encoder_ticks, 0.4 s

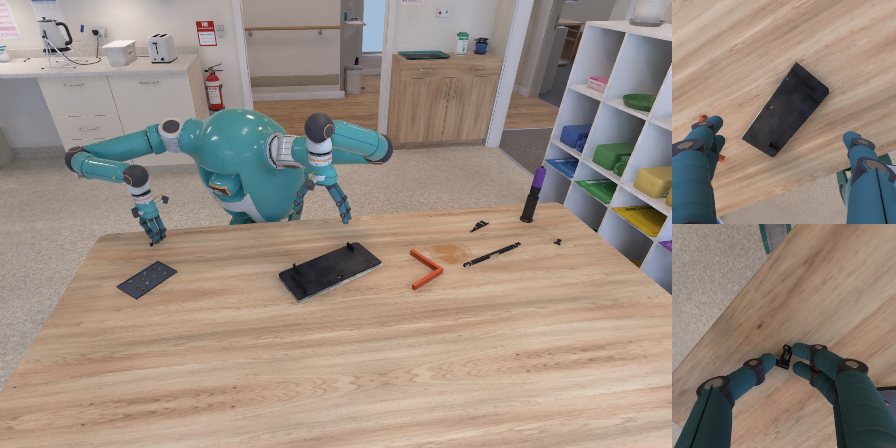R joints 93 66 -61 134 85 -93 10, 378 -147 787, 0 0 -100, 20 98 0, 17, tips 0 -18 145, 12 16 146, -12 17 146. L joints -28 99 88 104 -71 116 -67, 345 480 1019, 0 0 -100, 0 -100 0, 126, tips 0 75 145, 12 -74 147, -12 -74 147. Torso joints 350. Base. Camera 1184 868 1586, -77 -32 -55, -38 92 0
3107,2795,1356,3569,3013,988,2163,17,0,-18,145,12,16,146,-12,17,146,1729,3172,3044,3230,1243,3368,1282,126,0,75,145,12,-74,147,-12,-74,147,350,0,0,2048

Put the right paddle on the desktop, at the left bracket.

3094,2791,1347,3565,2992,995,2155,17,0,-18,145,12,17,146,-12,16,146,1729,3172,3044,3230,1243,3369,1282,126,0,75,145,12,-74,147,-12,-74,147,350,0,0,2048
